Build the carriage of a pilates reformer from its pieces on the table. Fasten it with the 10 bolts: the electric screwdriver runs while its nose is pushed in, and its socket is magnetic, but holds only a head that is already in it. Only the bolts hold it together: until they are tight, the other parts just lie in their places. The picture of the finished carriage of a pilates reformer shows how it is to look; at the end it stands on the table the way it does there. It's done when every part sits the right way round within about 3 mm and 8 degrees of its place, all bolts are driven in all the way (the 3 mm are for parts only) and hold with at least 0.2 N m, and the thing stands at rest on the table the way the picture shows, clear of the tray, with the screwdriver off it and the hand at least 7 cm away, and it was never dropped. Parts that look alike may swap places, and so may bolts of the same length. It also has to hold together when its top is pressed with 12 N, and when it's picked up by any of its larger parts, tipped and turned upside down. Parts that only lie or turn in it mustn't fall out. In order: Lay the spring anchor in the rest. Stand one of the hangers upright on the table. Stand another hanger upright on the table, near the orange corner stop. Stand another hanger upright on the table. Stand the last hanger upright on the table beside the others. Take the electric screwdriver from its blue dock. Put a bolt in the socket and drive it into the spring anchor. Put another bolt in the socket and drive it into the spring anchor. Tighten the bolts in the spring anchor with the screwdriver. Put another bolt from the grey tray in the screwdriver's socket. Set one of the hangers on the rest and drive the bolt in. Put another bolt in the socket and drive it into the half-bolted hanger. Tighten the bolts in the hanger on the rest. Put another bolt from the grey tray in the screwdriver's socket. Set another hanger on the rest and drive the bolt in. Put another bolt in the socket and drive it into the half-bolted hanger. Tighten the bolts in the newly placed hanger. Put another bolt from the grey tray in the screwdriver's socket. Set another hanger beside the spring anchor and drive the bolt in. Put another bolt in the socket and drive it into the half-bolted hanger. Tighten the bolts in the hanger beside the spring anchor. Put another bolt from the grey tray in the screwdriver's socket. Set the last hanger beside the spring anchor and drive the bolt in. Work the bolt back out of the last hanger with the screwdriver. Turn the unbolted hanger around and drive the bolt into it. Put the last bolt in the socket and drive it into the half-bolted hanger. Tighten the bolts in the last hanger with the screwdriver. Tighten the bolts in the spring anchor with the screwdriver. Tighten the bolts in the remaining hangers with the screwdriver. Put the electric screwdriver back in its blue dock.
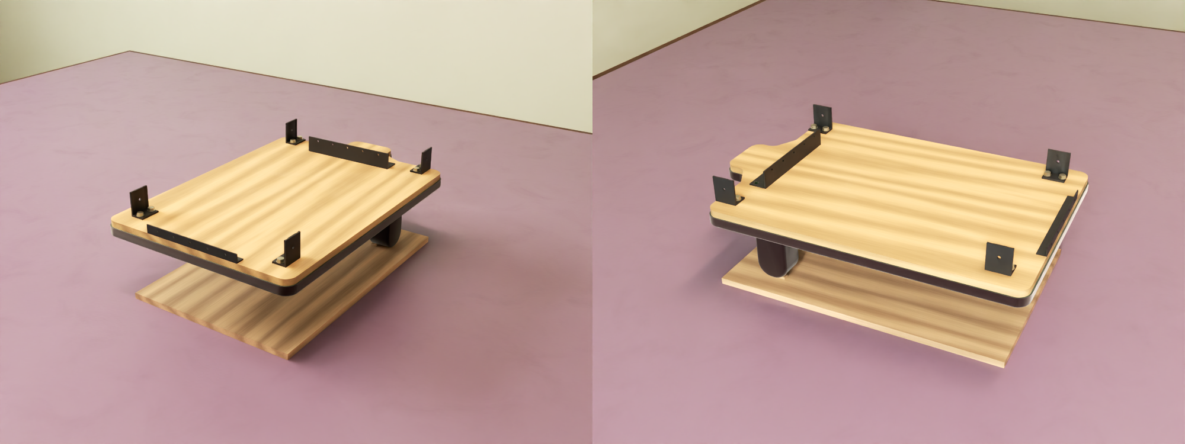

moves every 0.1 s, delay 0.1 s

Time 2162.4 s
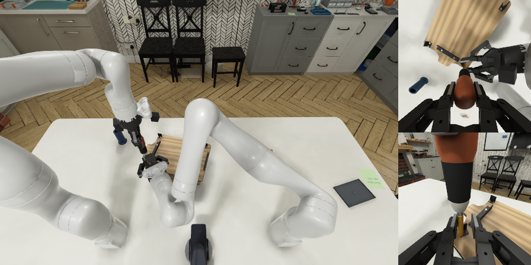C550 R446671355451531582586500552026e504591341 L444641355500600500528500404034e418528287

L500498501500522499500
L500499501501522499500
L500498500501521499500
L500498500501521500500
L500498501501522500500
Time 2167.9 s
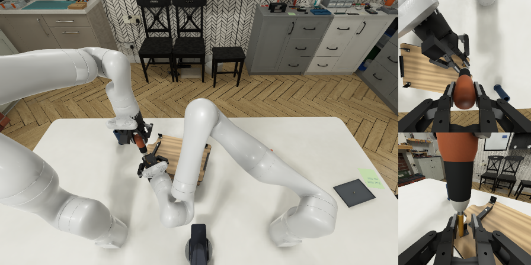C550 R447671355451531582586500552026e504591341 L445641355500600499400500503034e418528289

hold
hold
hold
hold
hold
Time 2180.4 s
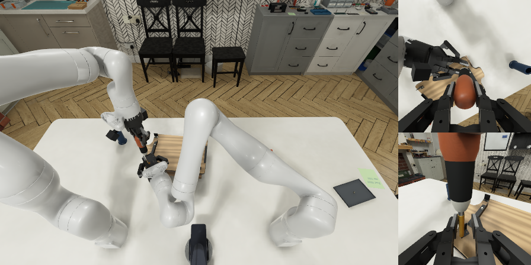C550 R447671355451531582586500552026e504591341 L445641355499600499420500560034e419528289

hold
hold
hold
hold
hold
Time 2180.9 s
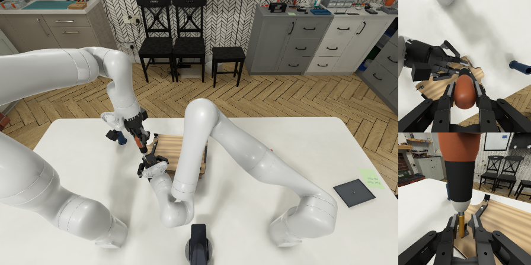C550 R446671355451531582586500552026e504591341 L445641355500600499420500560034e419528289

hold
hold
hold
hold
hold
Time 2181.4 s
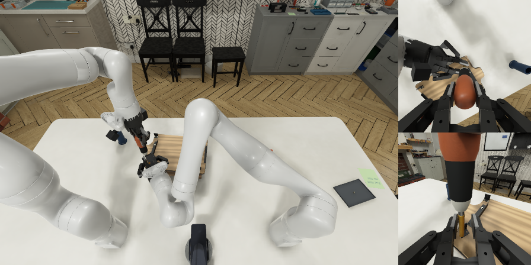C550 R447671355451531582586500552026e504591341 L445641355499600499420500560034e418528289

hold
hold
hold
hold
hold
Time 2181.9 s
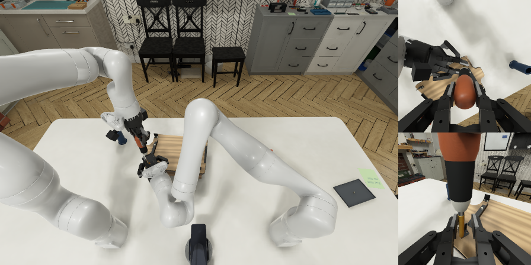C550 R447671355451531582586500552026e504591341 L445641355500600499420500560034e418528289

hold
hold
hold
hold
hold
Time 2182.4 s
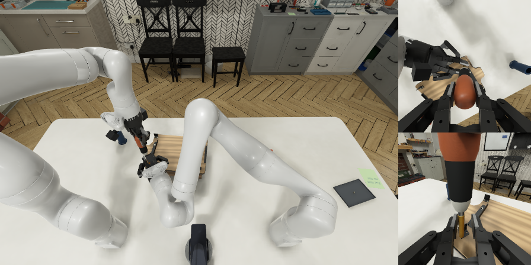C550 R447671355451531582586500552026e504591341 L445641355500600499420500560034e418528289

hold
hold
hold
hold
hold
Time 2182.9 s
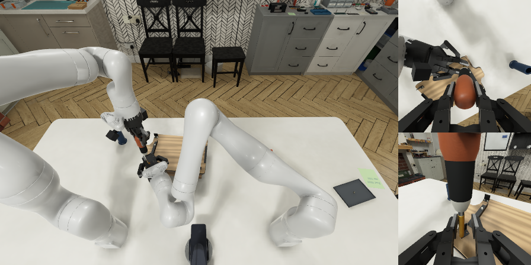C550 R447671355451531582586500552026e504591341 L445641355500600498420501560034e418528289

hold
hold
hold
hold
hold
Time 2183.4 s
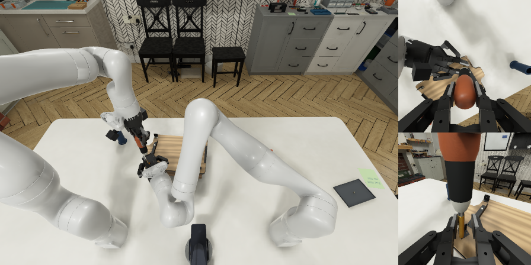C550 R447671355451531582586500552026e504591341 L445641355500600498420501560034e419528289

hold
hold
hold
hold
hold
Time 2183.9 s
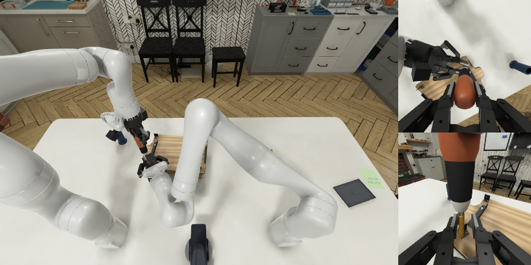C550 R447671355451531582586500552026e504591341 L445641355500600499420501560034e418528289

hold
hold
hold
hold
hold
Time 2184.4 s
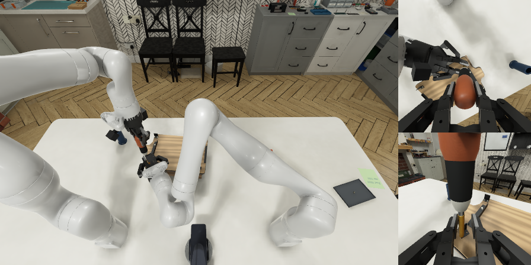C550 R447671355451531582586500552026e504591341 L445641355500600499420500560034e418528289

hold
hold
hold
hold
hold
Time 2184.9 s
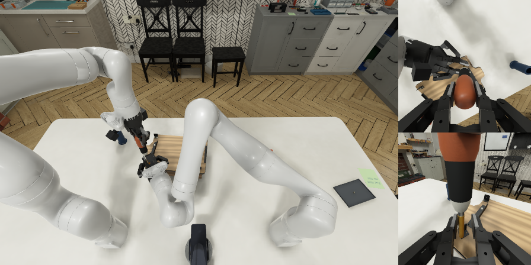C550 R447671355451531582586500552026e504591341 L445641355500600499420501560034e419528289

hold
hold
hold
hold
hold
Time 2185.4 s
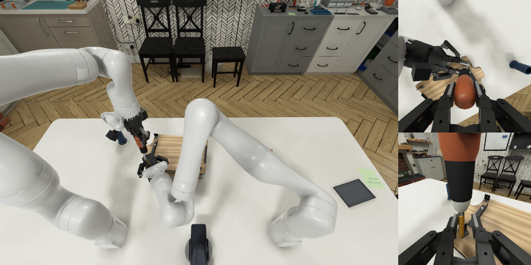C550 R447671355451531582586500552026e504591341 L445641355500600499420501560034e418528289

hold
hold
hold
hold
hold
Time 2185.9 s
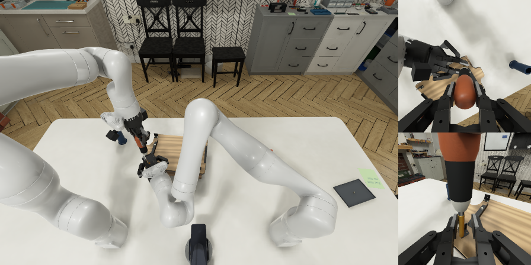C550 R447671355451531582586500552026e504591341 L445641355500600499420500560034e418528289

hold
hold
hold
hold
hold
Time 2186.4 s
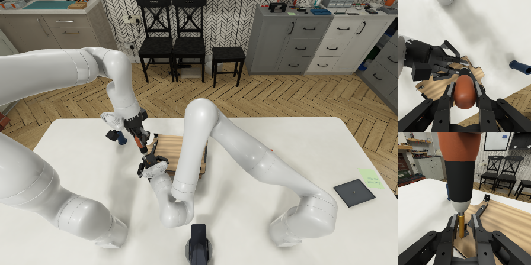C550 R447671355451531582586500552026e504591341 L445641355500600499420501560034e418528289

hold
hold
hold
hold
hold
